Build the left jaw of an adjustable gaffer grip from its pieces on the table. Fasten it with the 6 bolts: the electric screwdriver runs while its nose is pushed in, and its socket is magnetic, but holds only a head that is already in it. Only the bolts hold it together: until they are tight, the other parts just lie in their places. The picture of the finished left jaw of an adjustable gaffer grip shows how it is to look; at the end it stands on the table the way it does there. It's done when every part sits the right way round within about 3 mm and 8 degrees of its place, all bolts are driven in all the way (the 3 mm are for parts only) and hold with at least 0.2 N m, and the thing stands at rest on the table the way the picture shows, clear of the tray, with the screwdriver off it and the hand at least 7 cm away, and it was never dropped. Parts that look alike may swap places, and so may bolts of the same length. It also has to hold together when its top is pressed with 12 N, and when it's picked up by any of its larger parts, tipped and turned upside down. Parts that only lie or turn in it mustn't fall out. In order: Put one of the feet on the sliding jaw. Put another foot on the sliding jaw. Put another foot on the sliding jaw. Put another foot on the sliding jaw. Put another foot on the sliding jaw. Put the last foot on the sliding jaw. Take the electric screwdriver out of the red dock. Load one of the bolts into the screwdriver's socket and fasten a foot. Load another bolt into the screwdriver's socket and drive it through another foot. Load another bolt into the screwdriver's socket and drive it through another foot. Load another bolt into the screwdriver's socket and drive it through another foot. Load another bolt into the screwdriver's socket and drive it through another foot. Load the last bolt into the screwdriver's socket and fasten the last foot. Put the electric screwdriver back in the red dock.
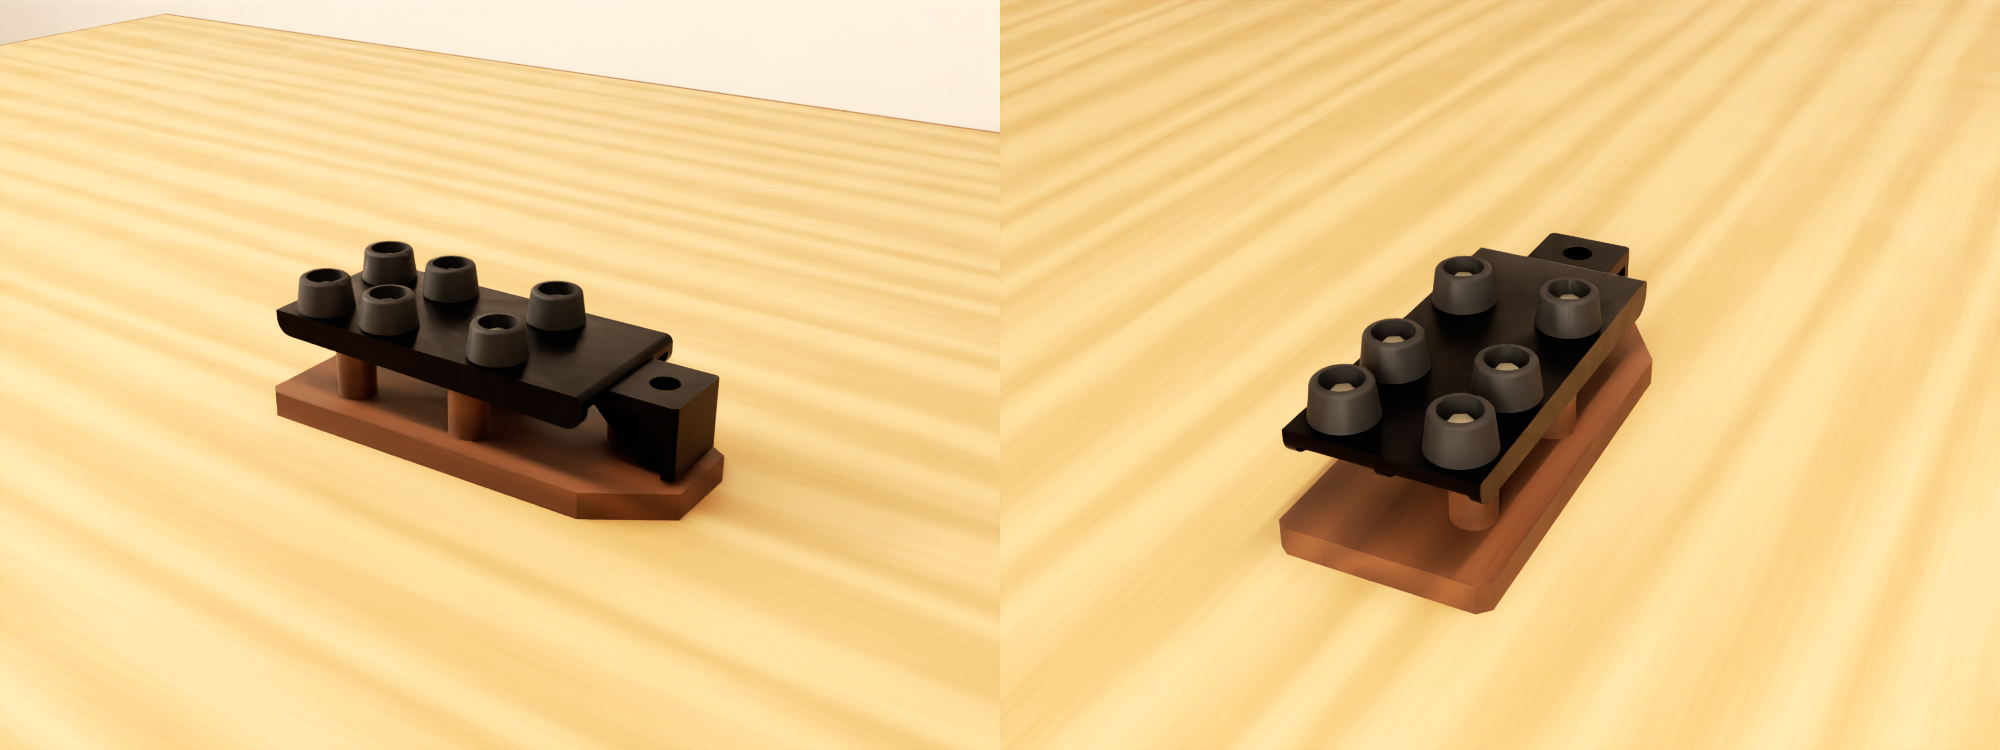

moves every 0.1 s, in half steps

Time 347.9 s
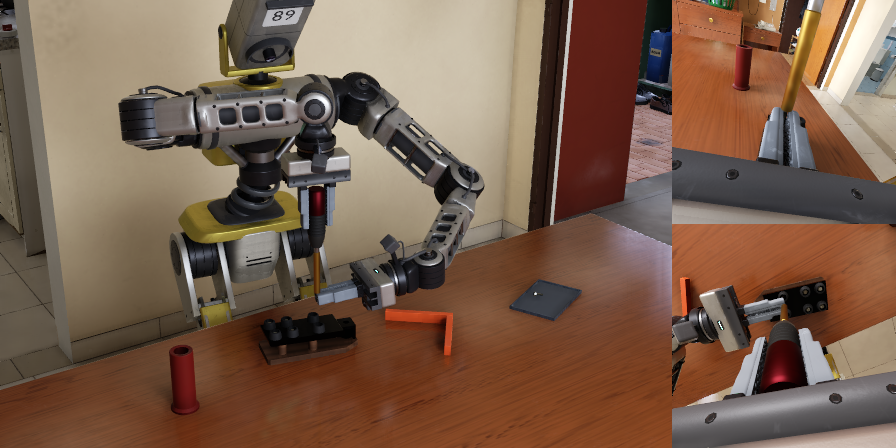C522 R490661644500600500406500467032e418614647 L489697644406511468467500595004e561676730

R500498500
R502494502
hold
hold
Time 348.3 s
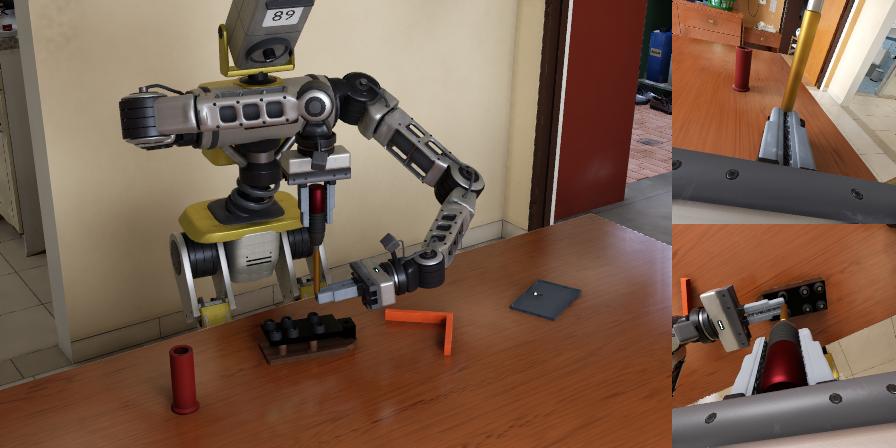C522 R490660644500600500406500467032e418614647 L489697644406511468467500595004e561676730

hold
hold
hold
hold
R500500500
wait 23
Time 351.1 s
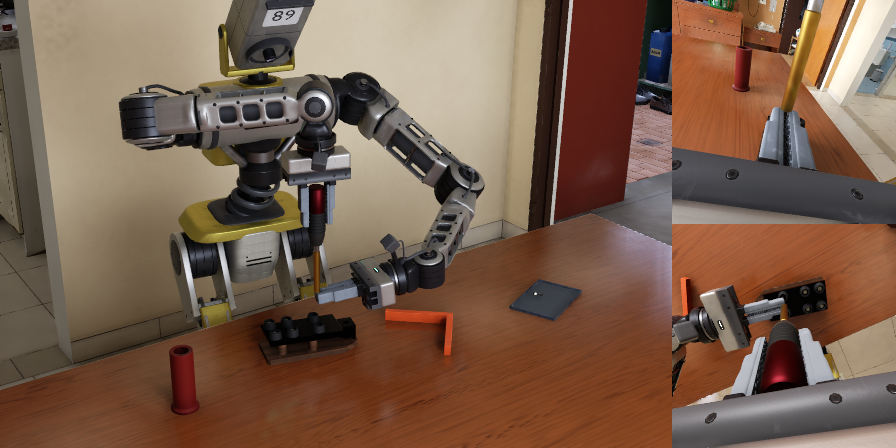C522 R490661644500600500406500467032e418614647 L489697644406511468467500595004e561676730

L500500500500500500540
hold
hold
hold
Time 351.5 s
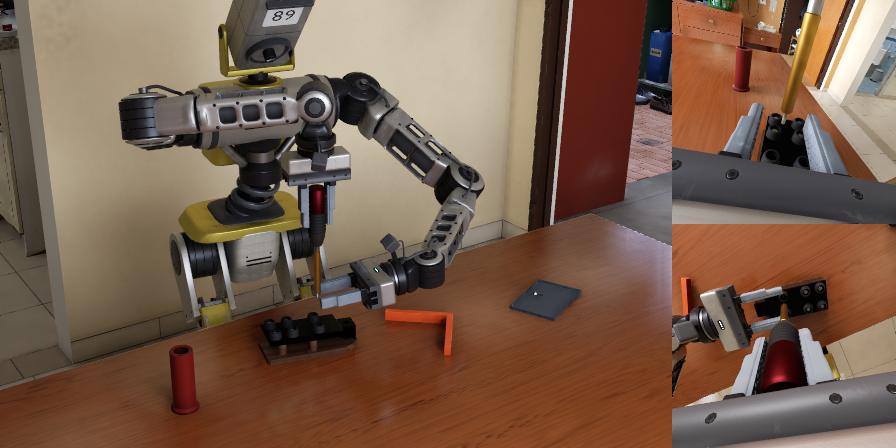C522 R490661644500600500406500467032e418614647 L489697644406511468467500595044e561676730

L500502500500500498500
L500508500502500492500
R500500500 L500514500505500485500
R500512500 L500524500509498475500
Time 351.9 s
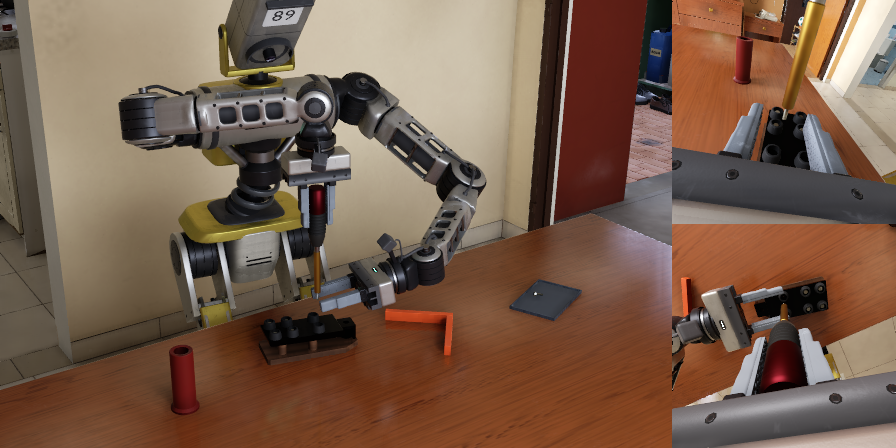C522 R490661644500600500406500467032e418614647 L489699644407519468467500595044e562674729

R500526498 L498532500512500468500
R500536498 L498534500513500466500
R502540498 L500530498510500469500e509450475
R502536500 L502522500507500477500
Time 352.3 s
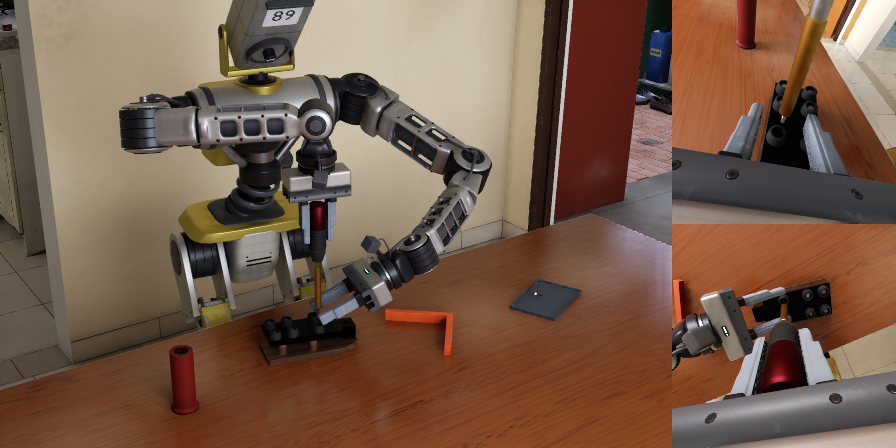C522 R490669644500600500406500467032e418618646 L489706644414542470467500594044e565665725

R500526500 L502514500505500485500
R500514500 L500506500503500493500
hold
hold
R500498500
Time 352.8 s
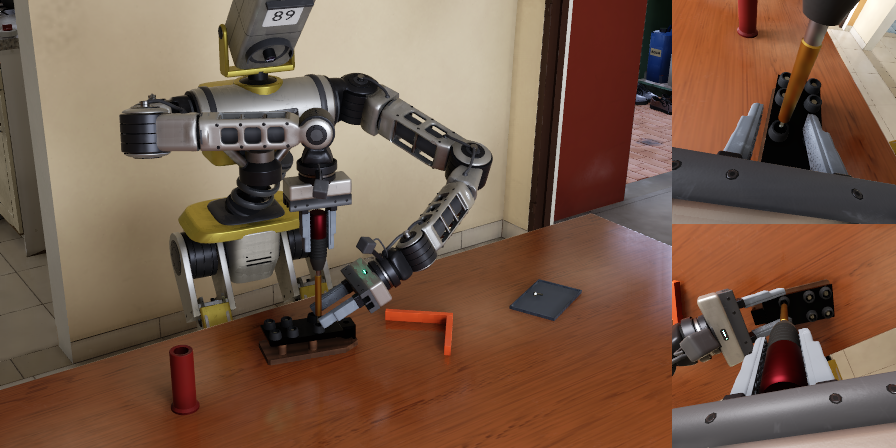C522 R490672644500600500406500467032e418619646 L489707644417547471467500594044e565661723

hold
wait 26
R500502500
R500506500
R500510500
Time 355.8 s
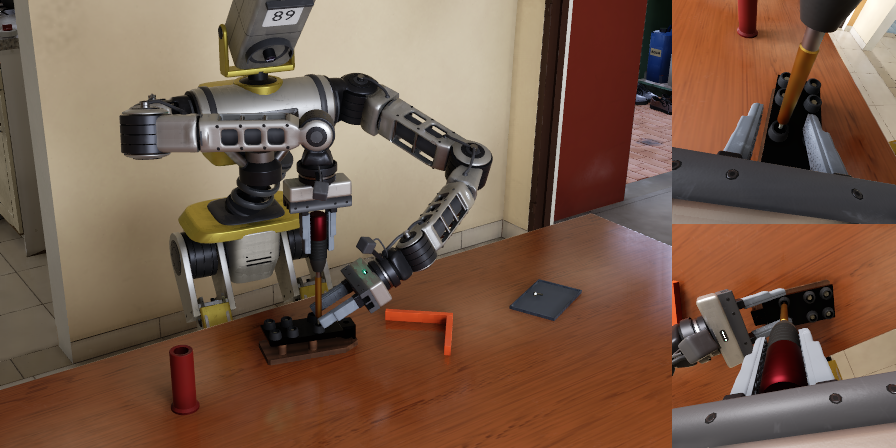C522 R490673644500600500406500467032e418620645 L489707644417547471467500594044e565662723

R500510500
R500508500
R498506500
R498504500
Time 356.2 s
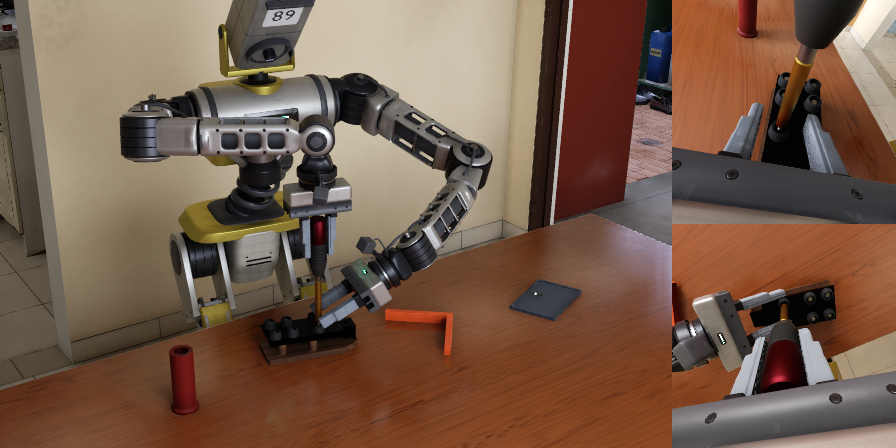C522 R490675644500600500406500467032e418621645 L489707644417547471467500594044e565662723

R500504500
hold
hold
hold
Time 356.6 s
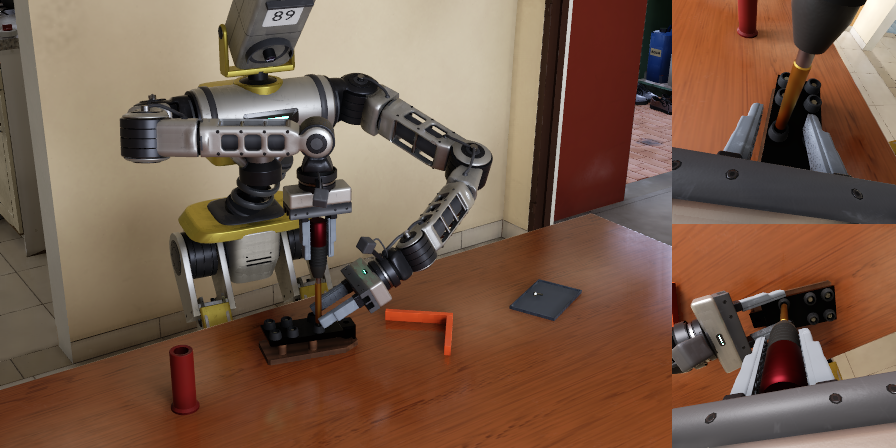C522 R490676644500600500406500467032e418621645 L489707644417547471467500594044e565662723

hold
hold
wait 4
R502502500
R504504503
